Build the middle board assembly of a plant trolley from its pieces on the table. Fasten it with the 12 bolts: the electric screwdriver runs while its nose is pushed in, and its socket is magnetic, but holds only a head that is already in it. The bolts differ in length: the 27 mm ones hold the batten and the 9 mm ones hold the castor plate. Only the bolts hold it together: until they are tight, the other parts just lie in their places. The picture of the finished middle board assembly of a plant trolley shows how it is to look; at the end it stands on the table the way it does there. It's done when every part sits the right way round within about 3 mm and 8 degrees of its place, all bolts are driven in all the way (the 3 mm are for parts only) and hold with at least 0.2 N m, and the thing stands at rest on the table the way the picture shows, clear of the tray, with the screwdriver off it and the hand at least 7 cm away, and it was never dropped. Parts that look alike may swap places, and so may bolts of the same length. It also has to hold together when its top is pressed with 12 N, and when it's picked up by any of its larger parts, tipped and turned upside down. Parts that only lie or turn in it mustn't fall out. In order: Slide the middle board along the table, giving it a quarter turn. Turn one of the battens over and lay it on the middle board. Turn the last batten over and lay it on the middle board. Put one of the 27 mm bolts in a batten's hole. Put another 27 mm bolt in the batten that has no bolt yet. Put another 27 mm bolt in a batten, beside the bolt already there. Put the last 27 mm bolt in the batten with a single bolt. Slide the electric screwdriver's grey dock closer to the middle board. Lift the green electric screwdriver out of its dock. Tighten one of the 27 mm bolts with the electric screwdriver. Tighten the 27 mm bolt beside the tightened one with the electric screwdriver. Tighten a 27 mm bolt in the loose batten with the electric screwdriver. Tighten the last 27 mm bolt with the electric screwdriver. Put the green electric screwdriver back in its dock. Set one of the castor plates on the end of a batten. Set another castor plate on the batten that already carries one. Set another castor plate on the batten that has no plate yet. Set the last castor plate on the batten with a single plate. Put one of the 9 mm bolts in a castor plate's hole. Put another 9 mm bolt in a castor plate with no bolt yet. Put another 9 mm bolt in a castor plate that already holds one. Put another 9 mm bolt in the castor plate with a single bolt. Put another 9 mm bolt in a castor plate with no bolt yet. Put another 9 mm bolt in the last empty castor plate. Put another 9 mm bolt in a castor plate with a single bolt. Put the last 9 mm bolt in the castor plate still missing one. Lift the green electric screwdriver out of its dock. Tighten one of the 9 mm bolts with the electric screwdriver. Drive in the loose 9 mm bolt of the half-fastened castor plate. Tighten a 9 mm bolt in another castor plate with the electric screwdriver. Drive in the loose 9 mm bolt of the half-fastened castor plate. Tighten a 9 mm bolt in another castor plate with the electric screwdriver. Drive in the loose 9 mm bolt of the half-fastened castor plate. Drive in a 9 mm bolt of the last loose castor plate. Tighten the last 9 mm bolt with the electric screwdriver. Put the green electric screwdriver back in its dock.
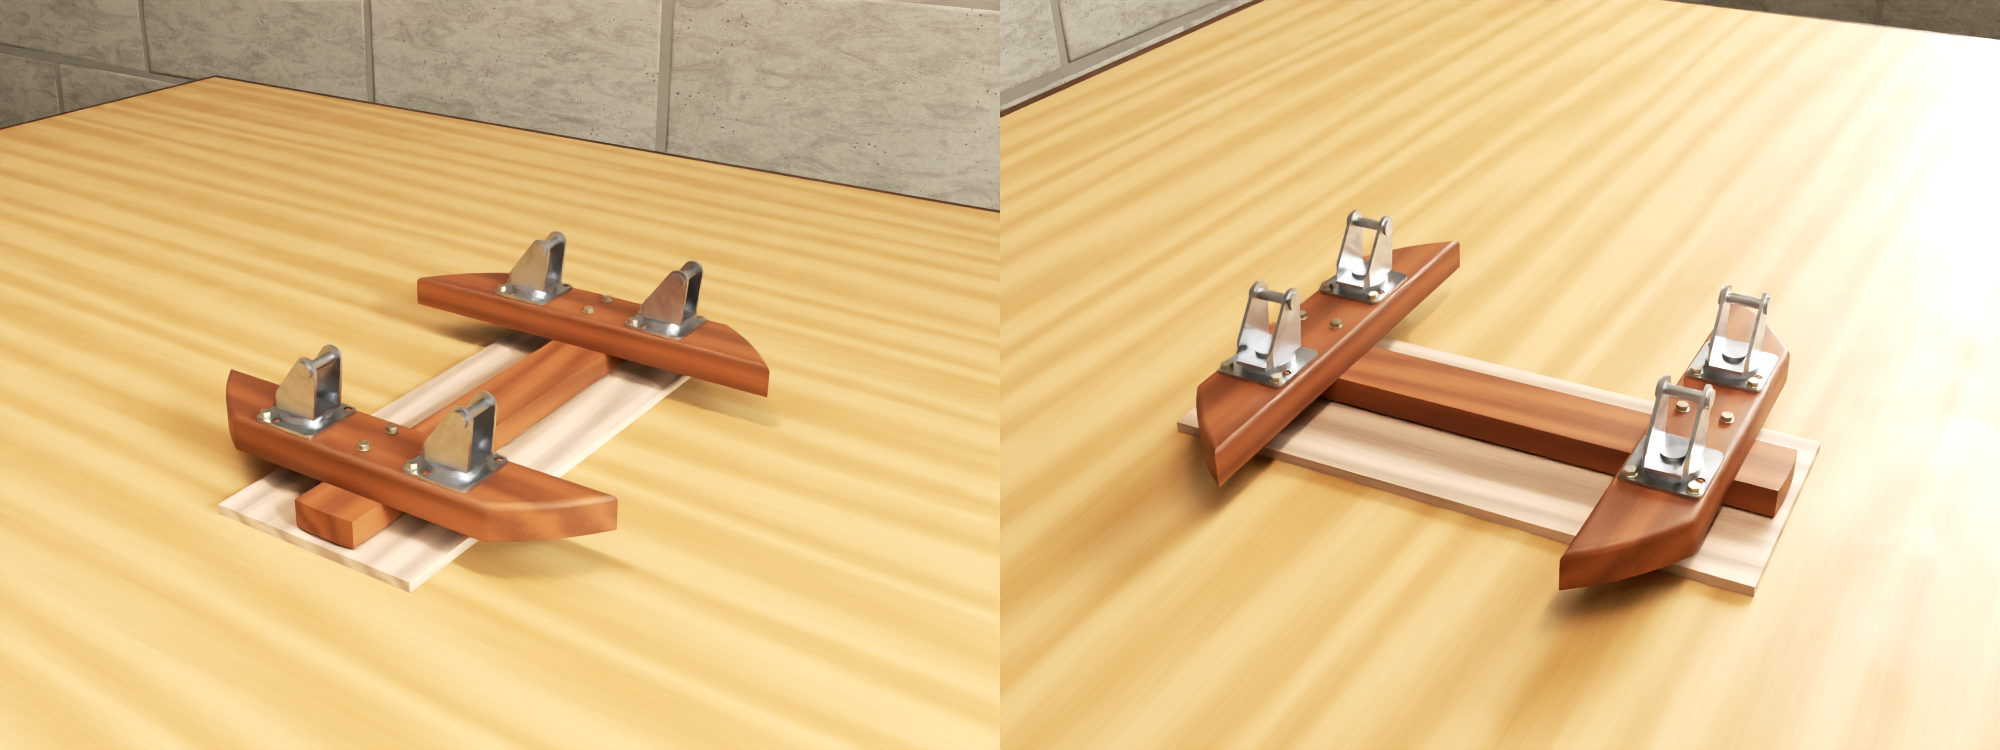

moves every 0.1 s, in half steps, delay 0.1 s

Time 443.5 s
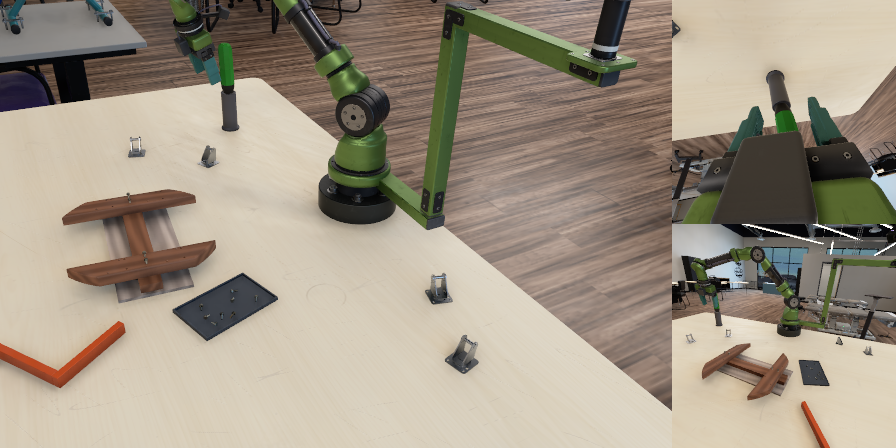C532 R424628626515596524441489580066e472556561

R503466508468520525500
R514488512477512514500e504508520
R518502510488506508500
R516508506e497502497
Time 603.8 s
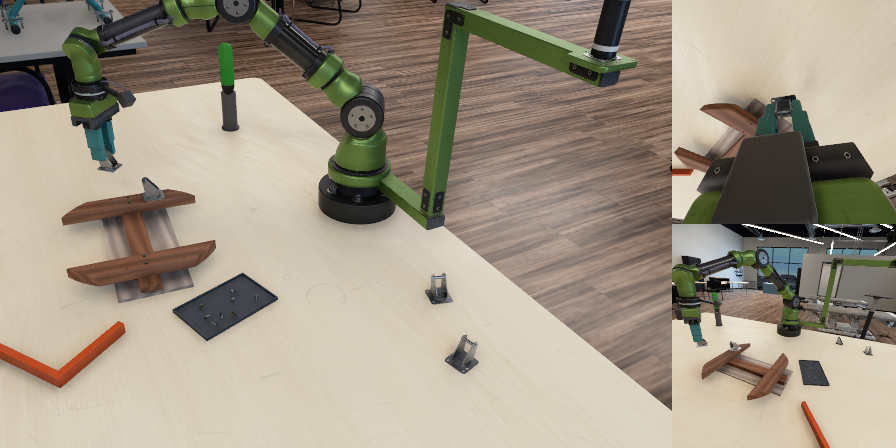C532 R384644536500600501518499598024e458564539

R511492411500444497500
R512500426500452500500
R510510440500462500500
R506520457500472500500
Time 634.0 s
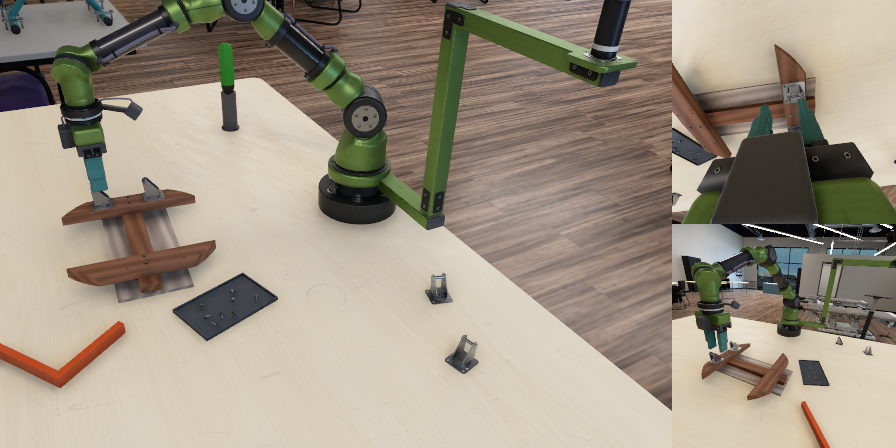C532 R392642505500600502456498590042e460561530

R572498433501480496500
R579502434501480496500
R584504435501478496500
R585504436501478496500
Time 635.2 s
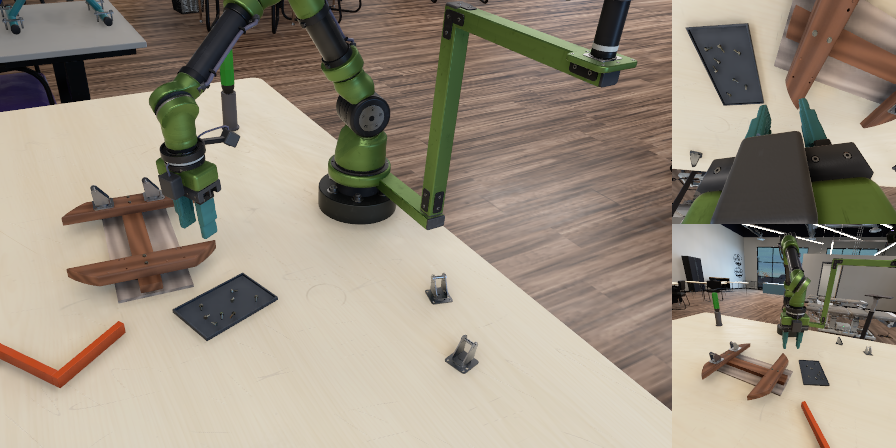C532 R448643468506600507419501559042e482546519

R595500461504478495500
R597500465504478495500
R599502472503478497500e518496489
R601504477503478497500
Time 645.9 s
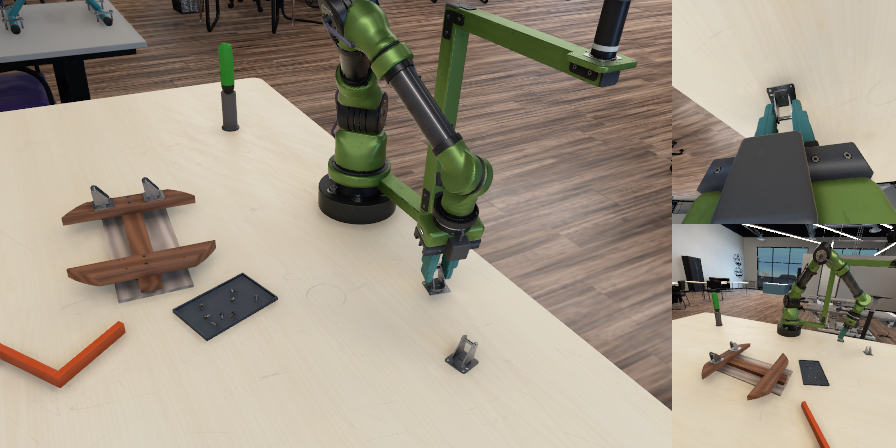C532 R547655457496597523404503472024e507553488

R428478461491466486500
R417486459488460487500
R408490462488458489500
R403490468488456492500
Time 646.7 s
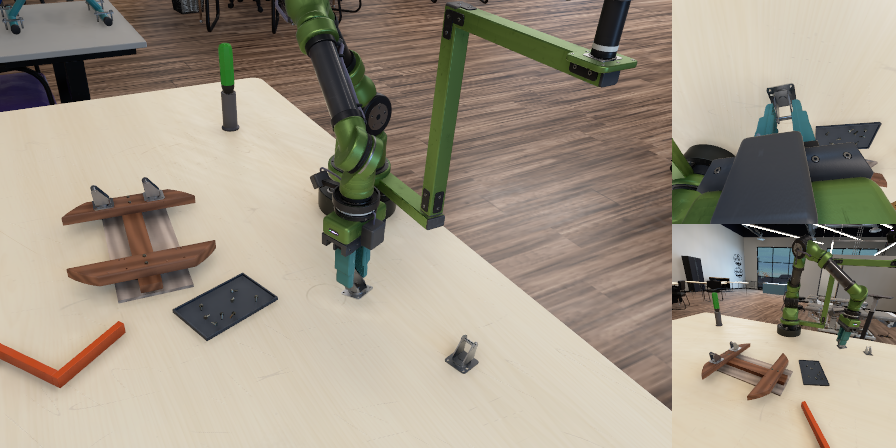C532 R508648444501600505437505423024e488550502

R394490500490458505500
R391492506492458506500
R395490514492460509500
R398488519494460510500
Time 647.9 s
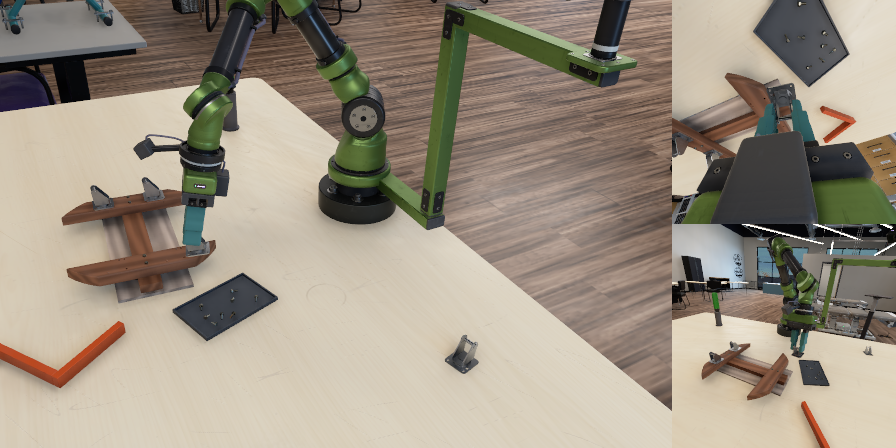C532 R442642461481598490522494403024e476548530

R453514536505480510500
R465522525505486507500
R478526516503492505500
R492526509503496503500
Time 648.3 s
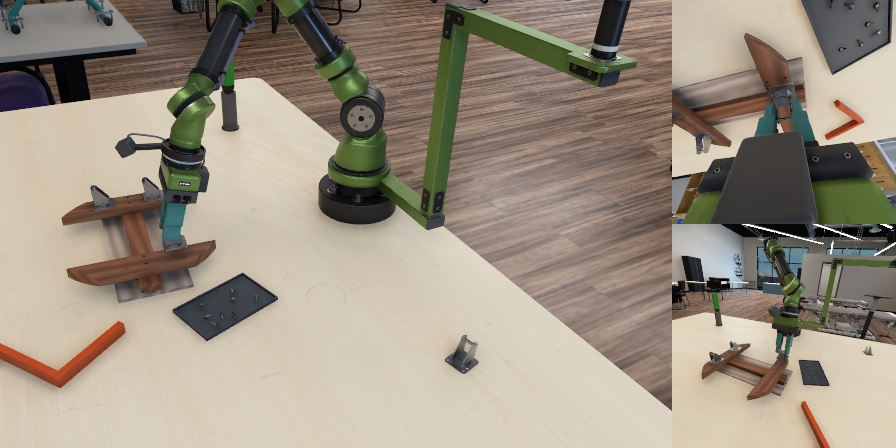C532 R432645469476597490536499407024e474549535

R497520503502498501500
R500512500
hold
hold
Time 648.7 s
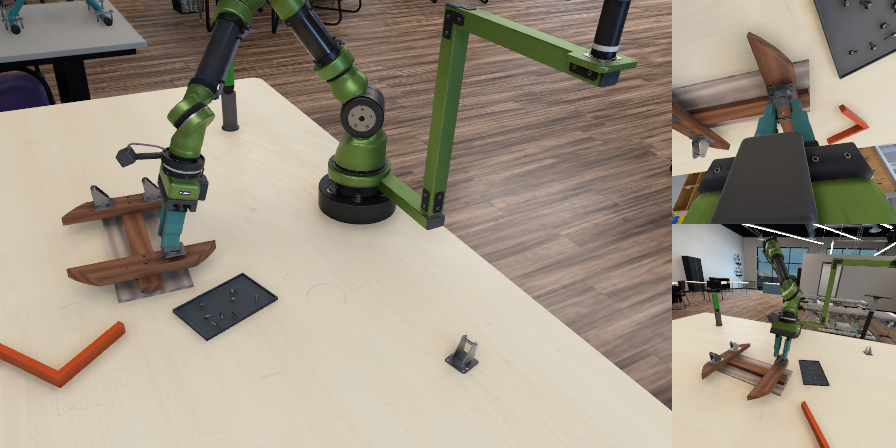C532 R432649469475596491537501407024e472551534

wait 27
R498502499
R498502499499500502500
R499504502
R500504503
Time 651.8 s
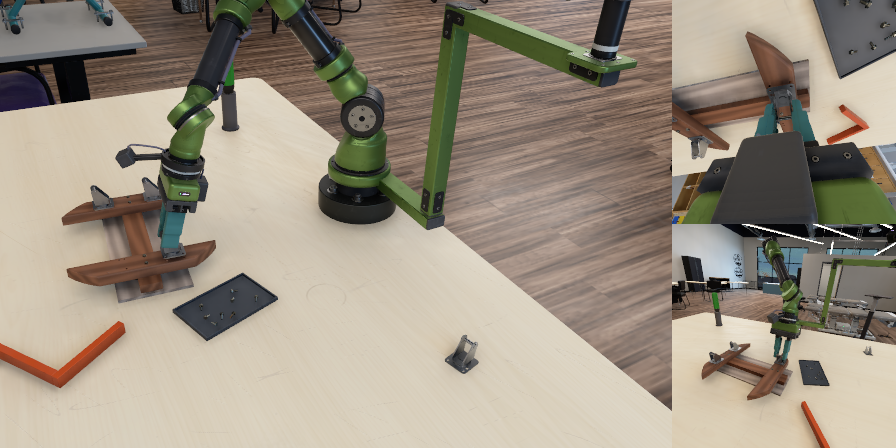C532 R432650469475596490537500407024e472551534

R500504500
R500504500
R498502499
R497502500
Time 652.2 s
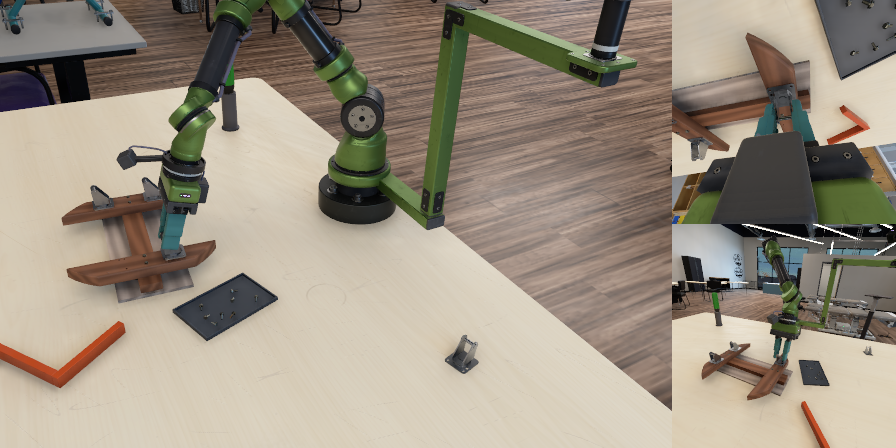C532 R432651469474596490537500407024e471551534

R498500499
R501500498
R503500500
R504500501
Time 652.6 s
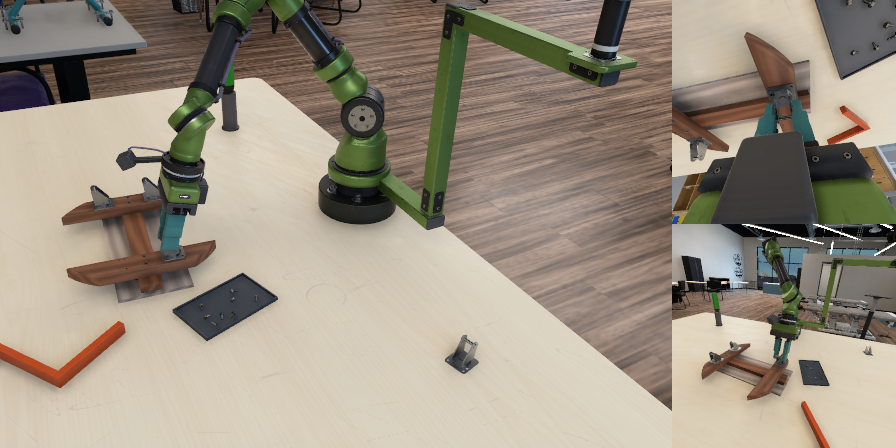C532 R431651469474596490537500407024e471551533

R502500501
hold
R499500502
R499500502
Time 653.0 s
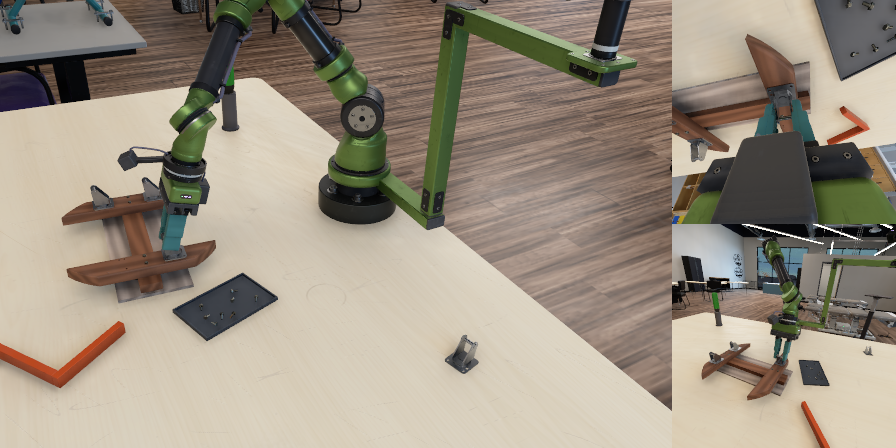C532 R432651469474596490537500407024e471551534

R499500502
R498500499
R498502499
hold
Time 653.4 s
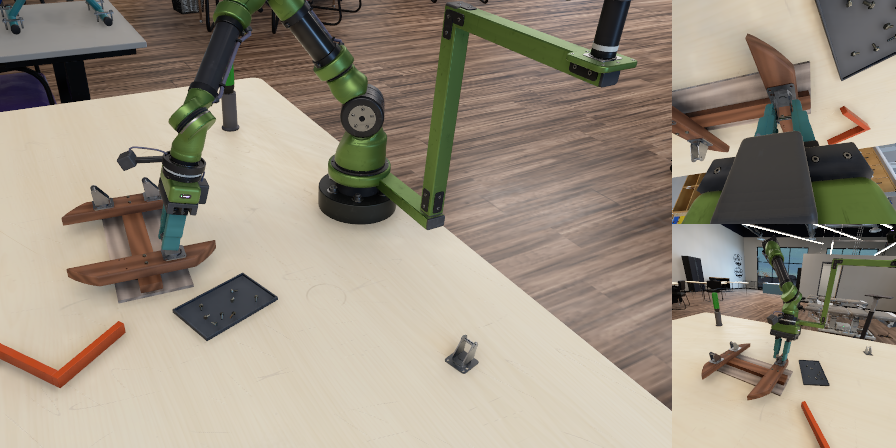C532 R432651469475596490537500407024e471551534

R500502500
hold
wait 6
R500500500499500502500
hold
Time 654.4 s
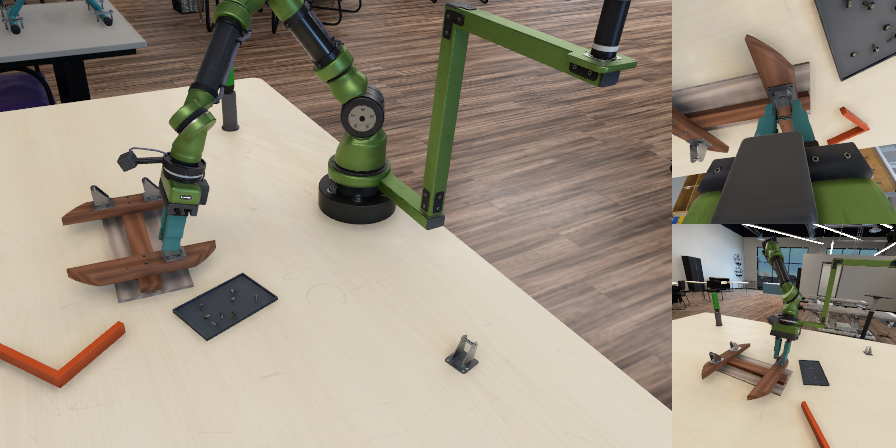C532 R432651469475596490537500407024e471551533

R500500500500500500500
hold
hold
hold
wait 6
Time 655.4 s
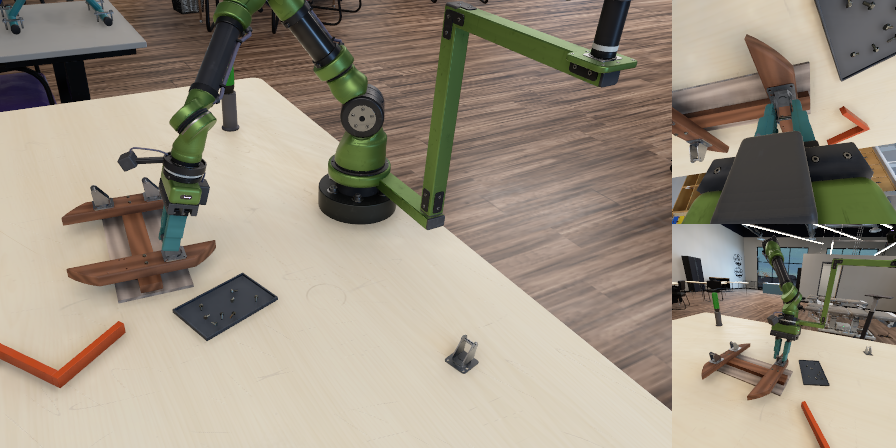C532 R432651469474596490537500407024e471551534

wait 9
R500500500500500500514
hold
hold
hold
hold
hold
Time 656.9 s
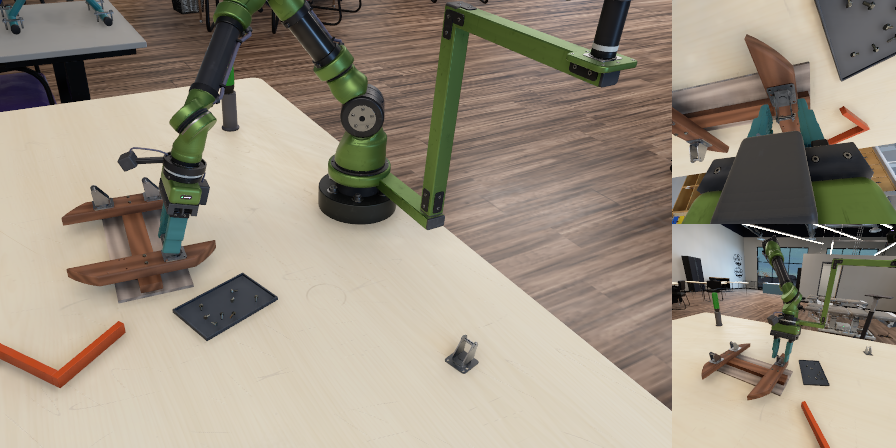C532 R432651469474596490537500407038e471551534

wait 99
R502492501
R506482502
R515468495
R526460483498498499504
R537468464498496496500
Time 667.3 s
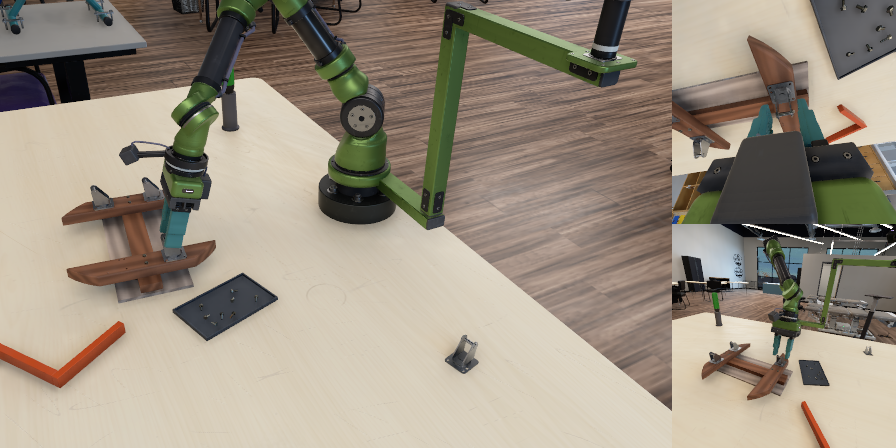C532 R433647469474596489537500407038e474549534

R547478443498494493500
R559490427499492492500e485512466
R566500422499490492500
R572502422499490492500
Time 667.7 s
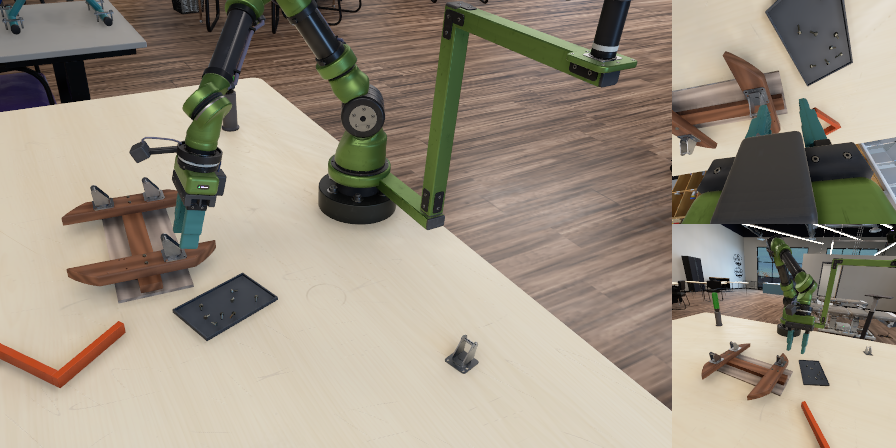C532 R444642457479597488541497409042e475549530

R576502426501492493500
R582502428501492493500
R586502432501492493500
R591502439501492493500
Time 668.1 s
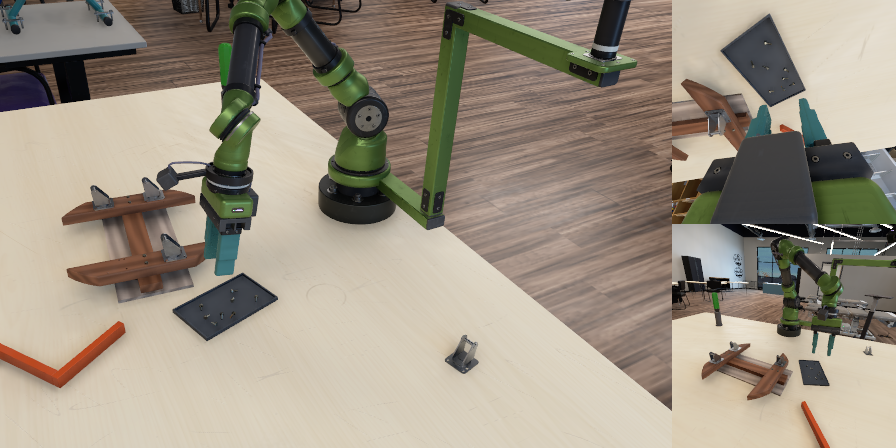C532 R460643441485598487547495412042e473552518

R593500446501492493500e505516449
R595502450501492493500
R595502456502492494500
R598502461502492494500
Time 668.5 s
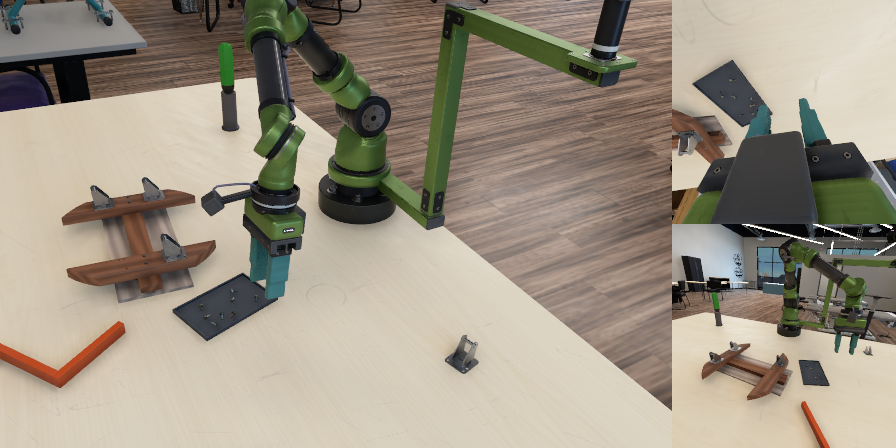C532 R481643429491599488552494415042e475556506

R601502467502492494500
R604502469505492494500
R606500473505492494500
R606502479504492495500
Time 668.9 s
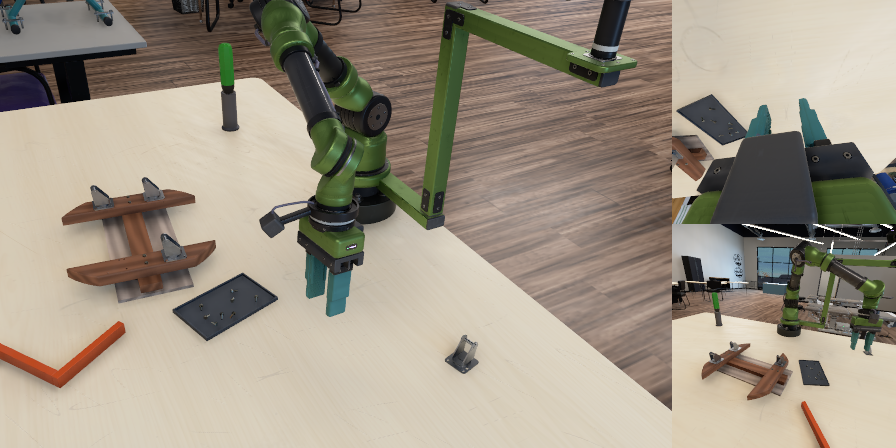C532 R503643421496599491557495418042e481559495

R605502486505492497500
R606502492505492497500e540518458
R607500496505492497500
R605500502504494498500
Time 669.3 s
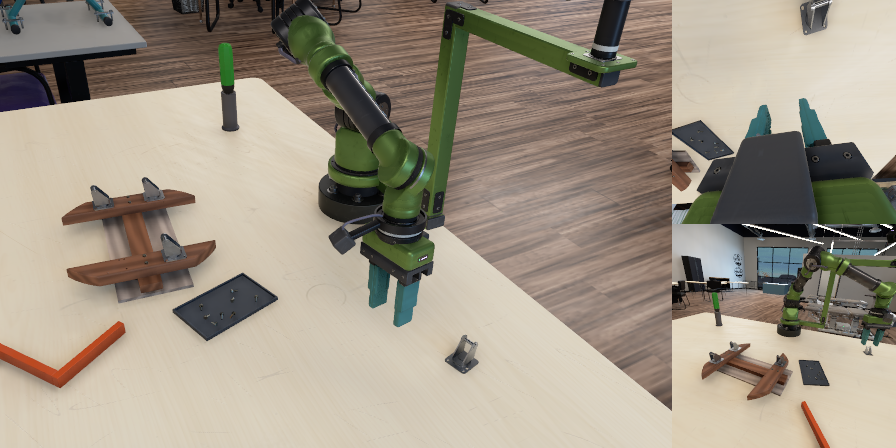C532 R527644417499600495561497421042e490562484

R598502506504494498500
R584508510504494498500
R570518511504494498500
R550528510
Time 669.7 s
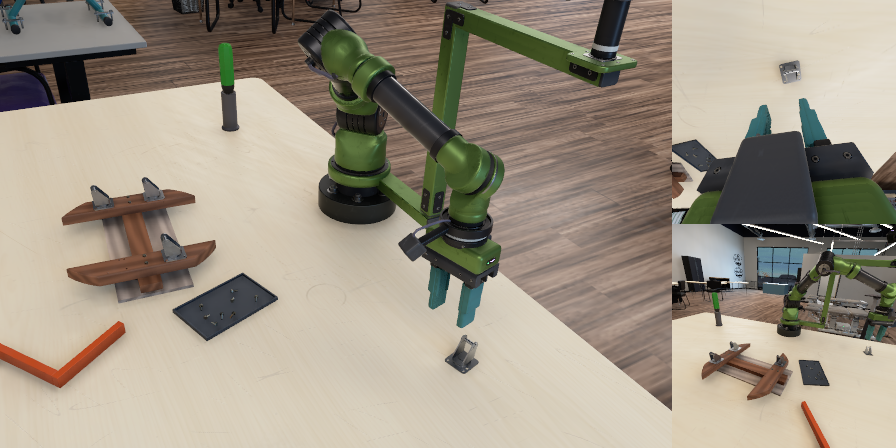C532 R548644419500600499565499424042e501565477

R532534506
R516530503500498500500e502518486
R504520501
R500510500
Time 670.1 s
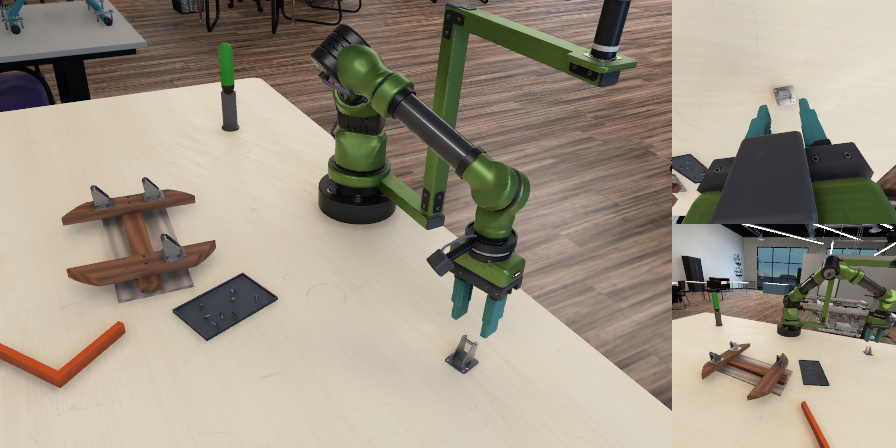C532 R556651420500600500567500426042e505569473

hold
R500500500
hold
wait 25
R500504500
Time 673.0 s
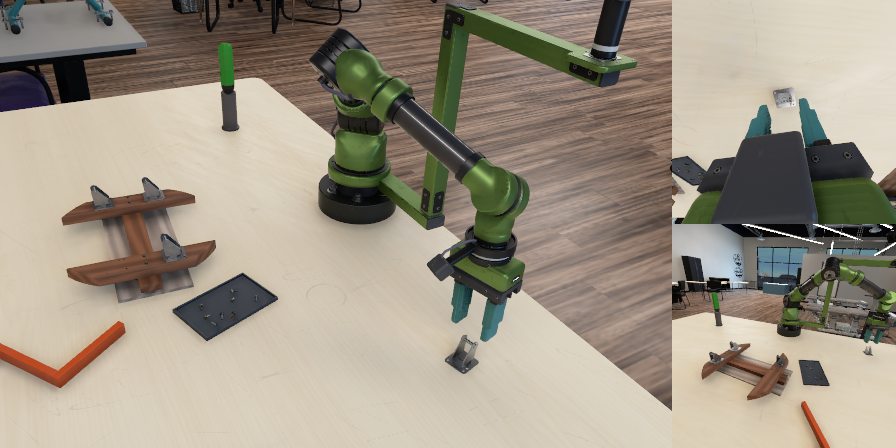C532 R556652420500600500567500426042e504569473

R500508500
R497518500
R496528499
R496532499
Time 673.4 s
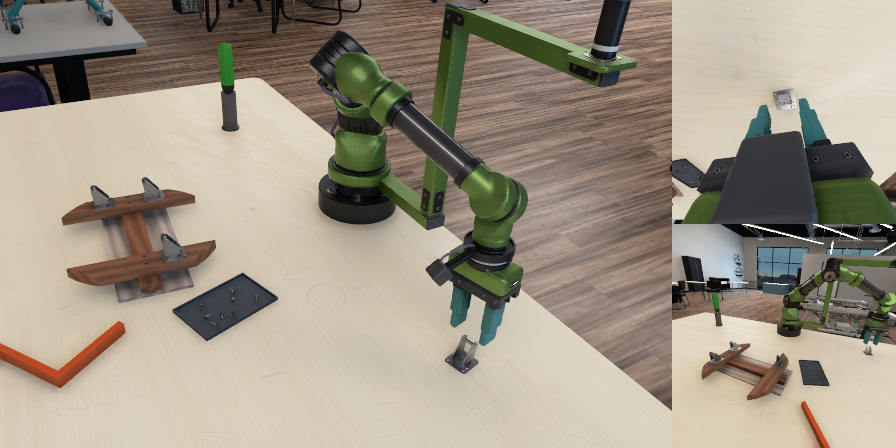C532 R555655420500600500567500426042e504570473

R498530499
R498522499500502500500
R498514499
R500508500
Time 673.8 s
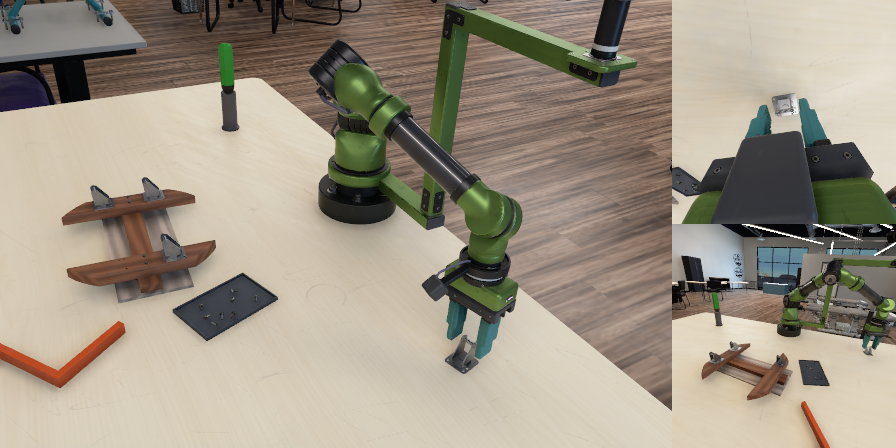C532 R555661420500600500566500425042e504573471

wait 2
R500498500500500500460
R500498500500500500460
R500500500500500500460
hold
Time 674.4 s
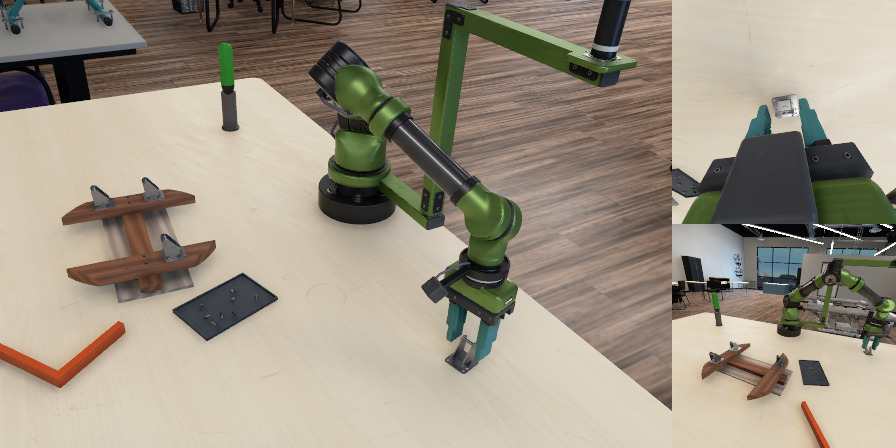C532 R555661420500600500566500425042e504573470

R498500499500500500460
hold
R500500500
hold
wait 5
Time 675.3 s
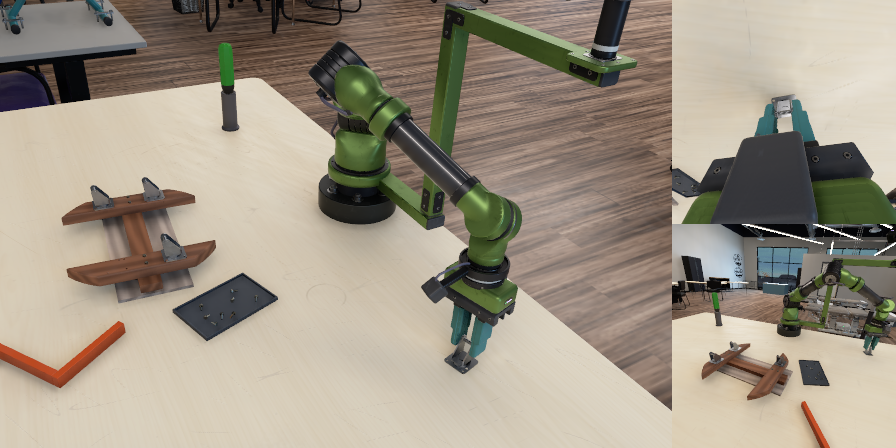C532 R555661420500600500566500425024e504573470

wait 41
R500496500
R500490500
R494478500500502500500
R487466499500508500500
R473464497500518500500
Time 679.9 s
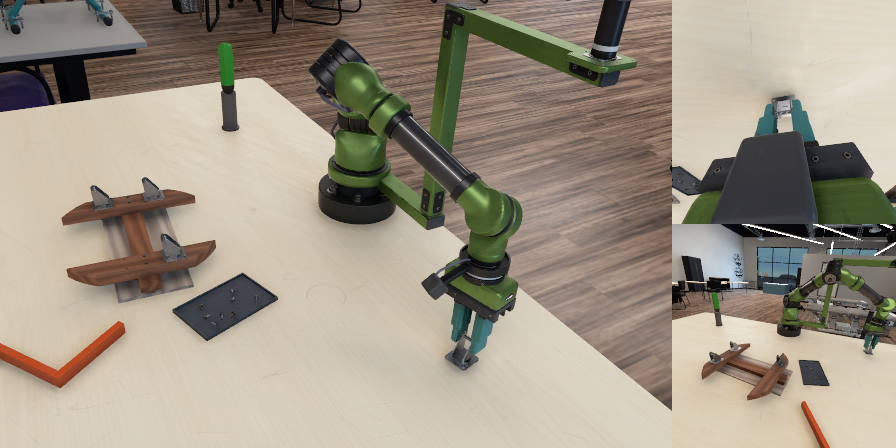C532 R555659420500600500566500425024e504572471

R453468496500532500500
R433476497501544498500
R418484497500556500500e458484527
R406490500502562501500
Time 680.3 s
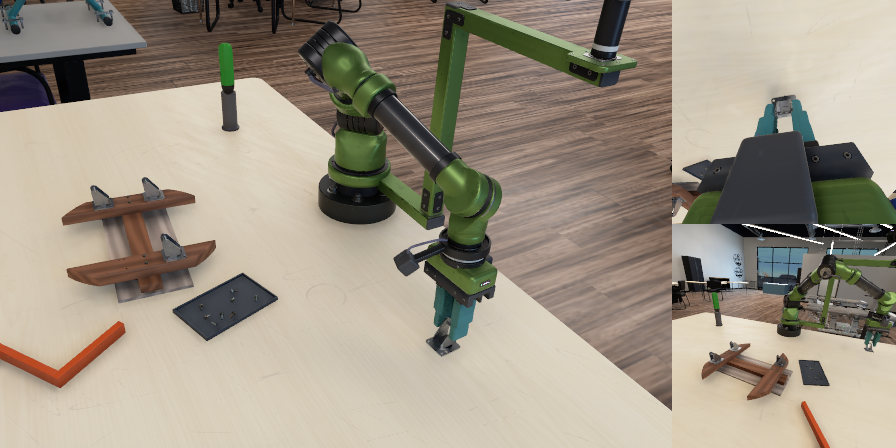C532 R545652419501600500547499412024e499567476

R404492503502566501500
R401492506500566500500
R398490506500566500500
R400488508500566500500
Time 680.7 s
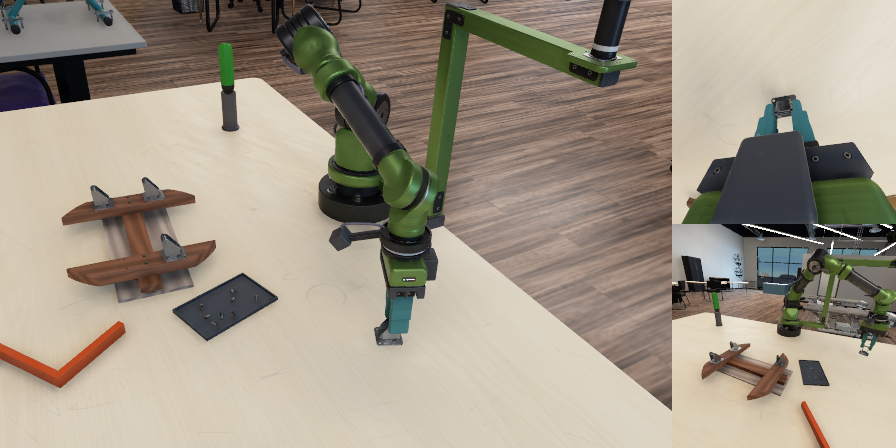C532 R524650420501600500500500400024e490563483

R403488513502564501500
R403488516502564501500
R401490519500566500500
R399492521500564500500
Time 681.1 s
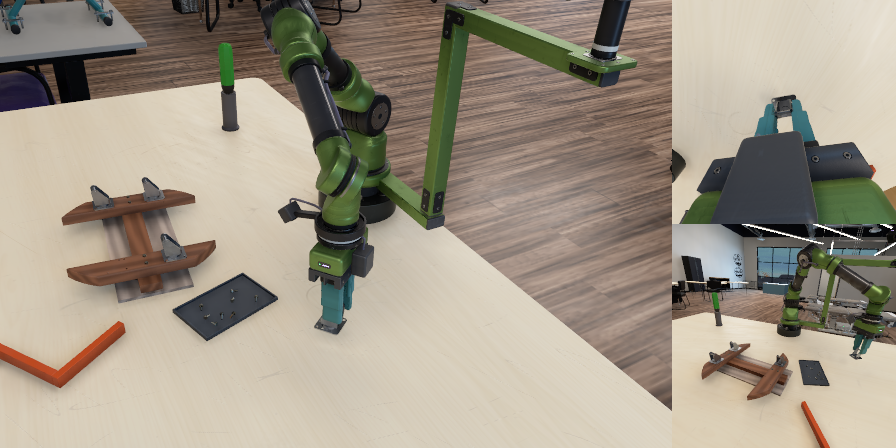C532 R502648422501600500452500412024e484559491

R399490521502564501500e475494531
R401490522502564501500
R402492523500564500500
R402492526500564500500
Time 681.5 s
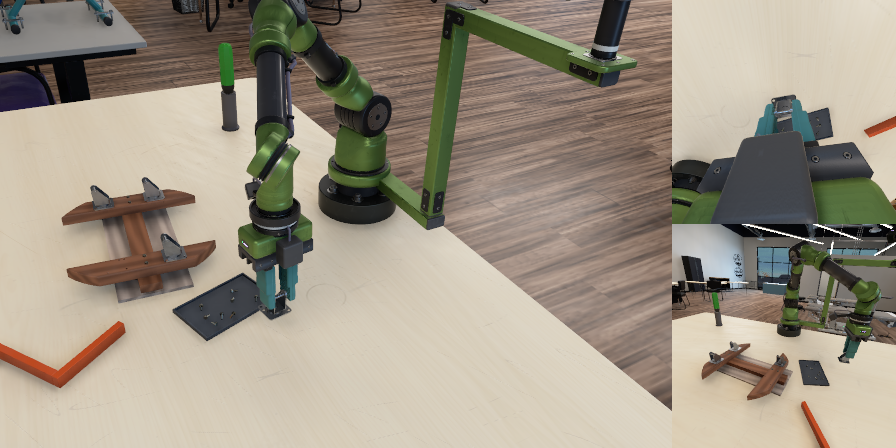C532 R480646427501600500416501446024e479557498

R404490530500564500500
R406490534500564500500
R405488536502562501500
R405490539502562501500
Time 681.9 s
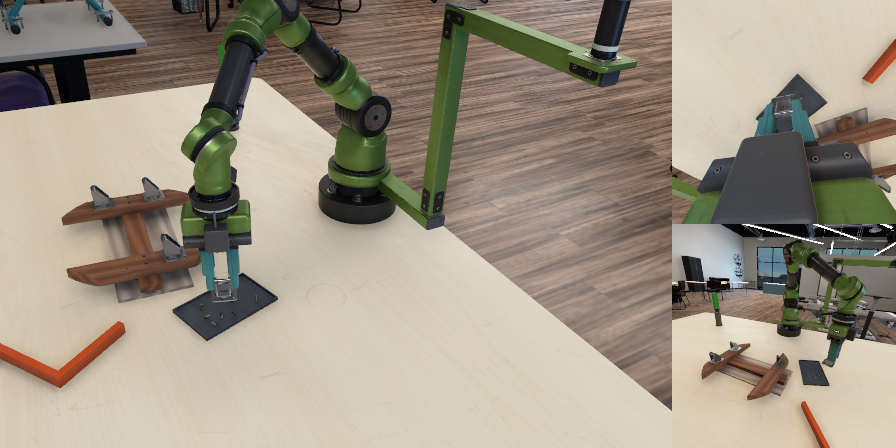C532 R459644434501600499400501493024e475557504

R408492541500564500500
R409494543500564500500
R409492545500564500500
R410490548502564501500
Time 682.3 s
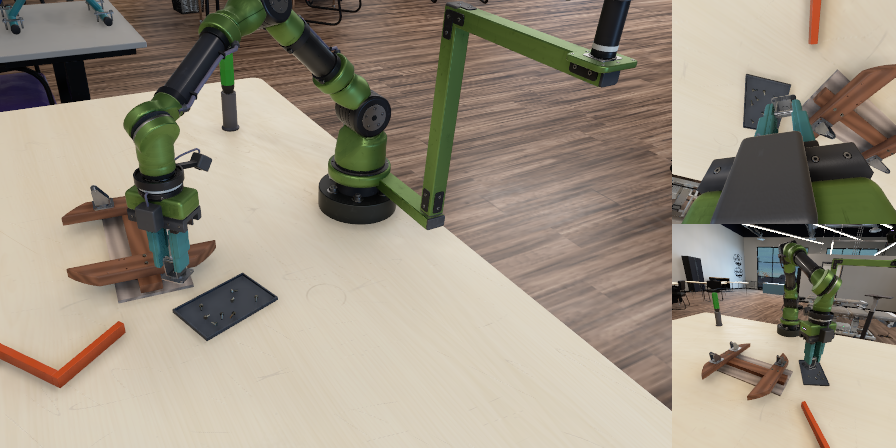C532 R438642443501600499408501540024e472558507

R411490547502564501500e474516514
R419496543500558500500
R430502540500552500500
R446512535500544500500
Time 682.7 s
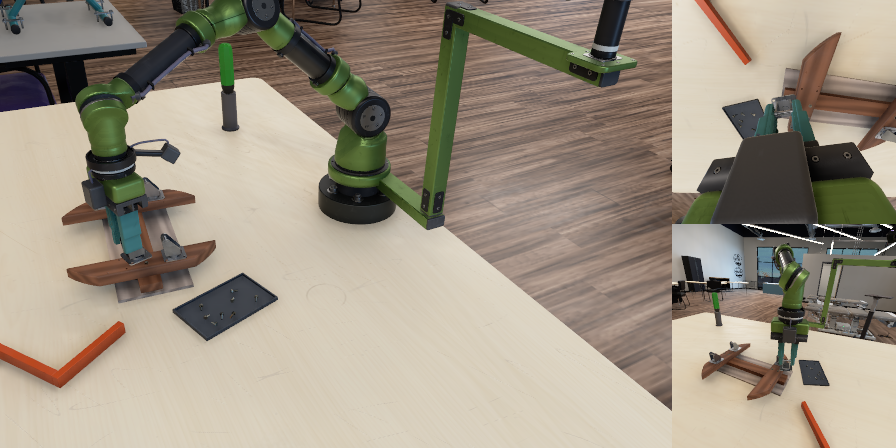C532 R419640453501600500437501578024e466561510

R458522530500534503500
R472528520500522503500
R484528512500512500500
R492524506
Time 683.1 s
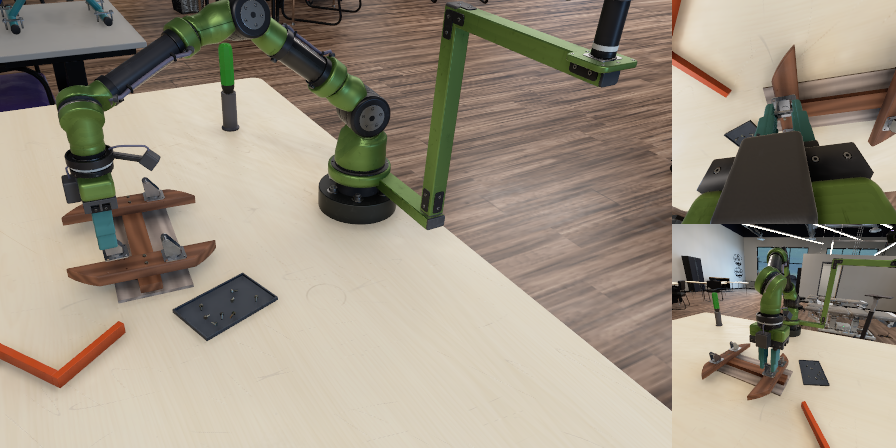C532 R409644459500600499460501592024e463564511

R496516502500502500500
R500508500
hold
R500500500
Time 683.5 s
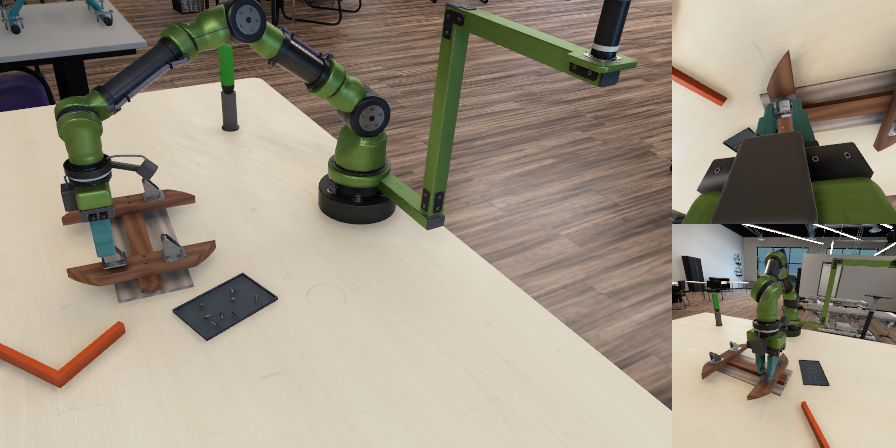C532 R408648460501600499463501593024e461566511

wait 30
R500502500
R501504498
R503506500
R503504500502502501500
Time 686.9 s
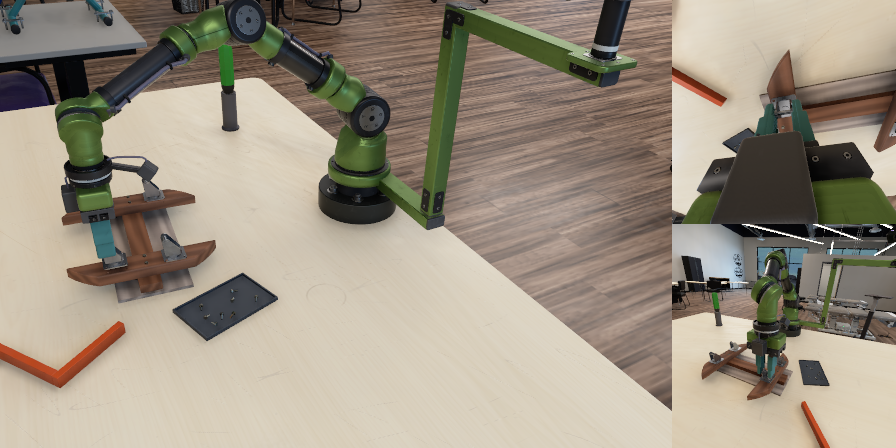C532 R408649460500600499462501593024e461566511

R501504498
hold
R500502500
R498502499
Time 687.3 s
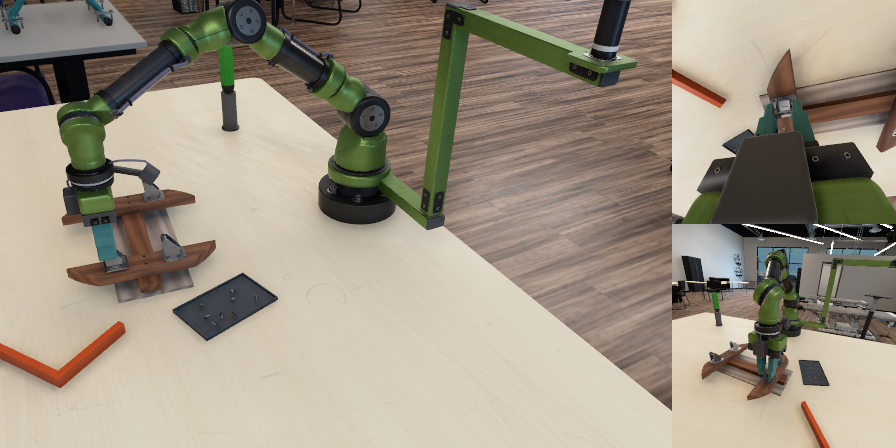C532 R409650460500600500463500593024e461566510

hold
R501500498
hold
R503498500
hold
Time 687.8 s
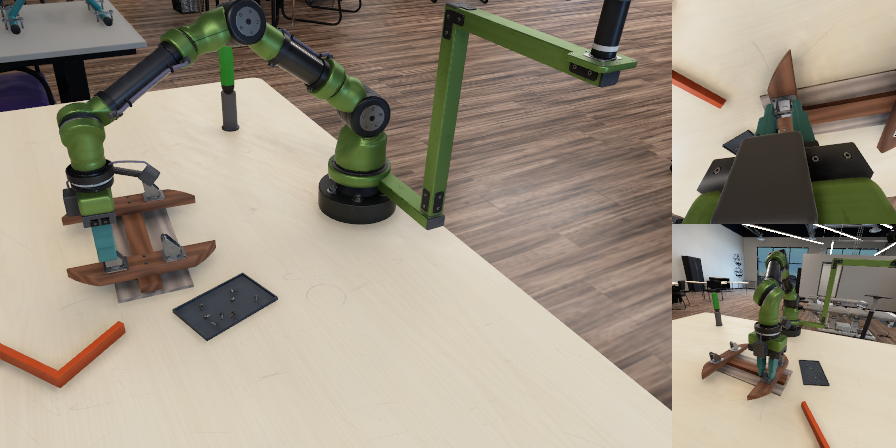C532 R409650459500600500463500593024e461566510

R502500501
R500502503
R497500503
R496500502
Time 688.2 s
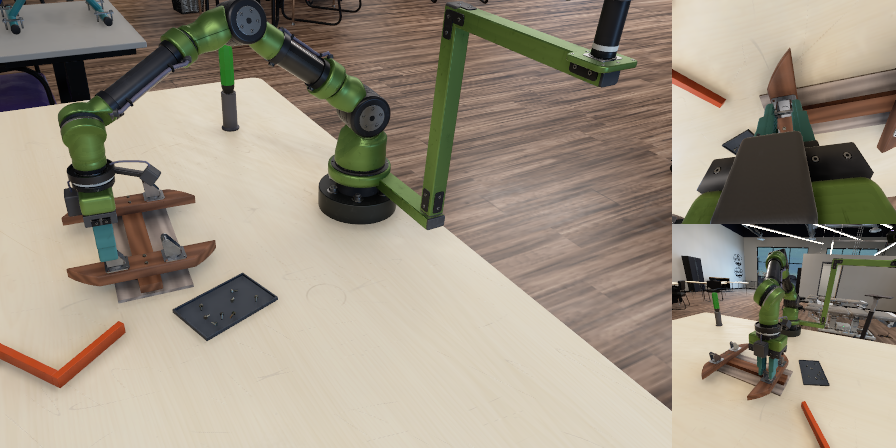C532 R409650460500600500463500593024e462566510

hold
hold
R500502500
R501502498
hold
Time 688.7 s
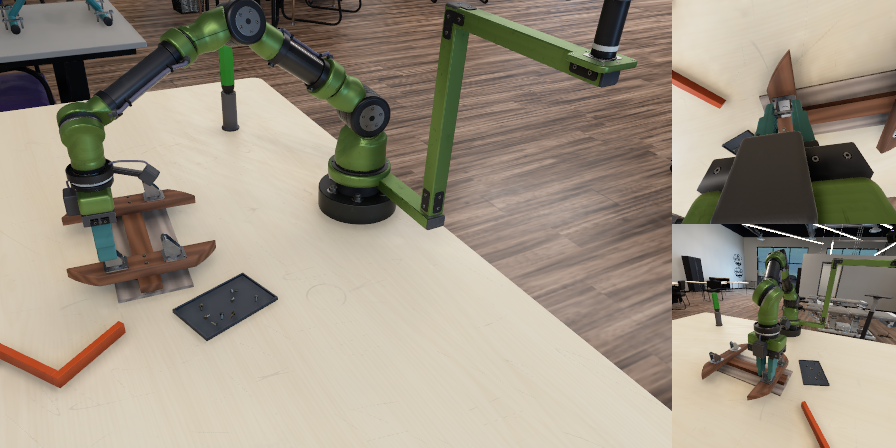C532 R408650460500600500463500593024e461566510

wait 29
R500500500500500500515
R500500500500500500514
hold
hold
hold
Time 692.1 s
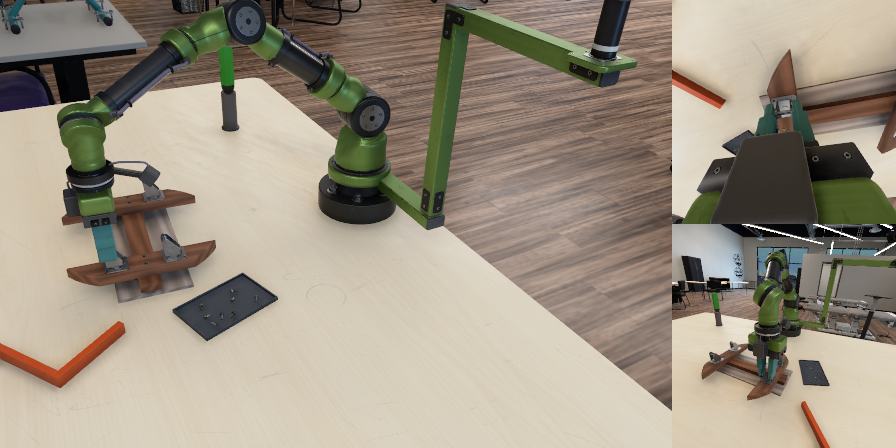C532 R409650460500600500463500593030e461566510

hold
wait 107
R500498500
R500490500
R501480498500498500500
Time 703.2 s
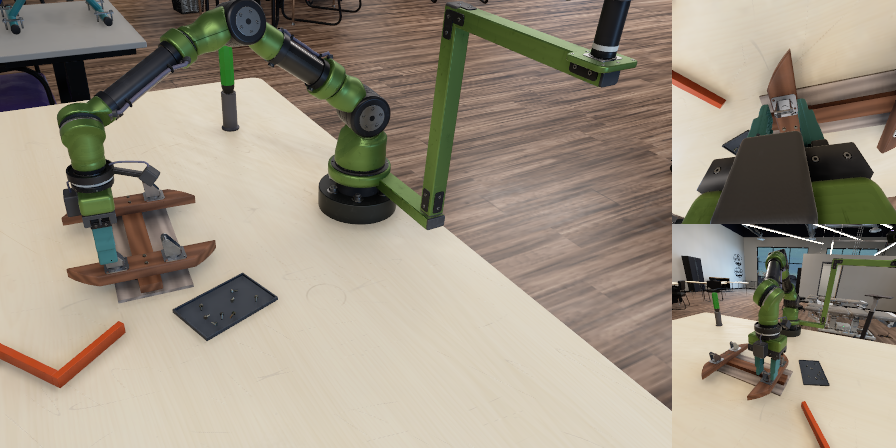C532 R409650460500600500463500593038e461566510

R508468494501494498500
R521466489503488500475
R540476482504480498500
R559492475505470497500
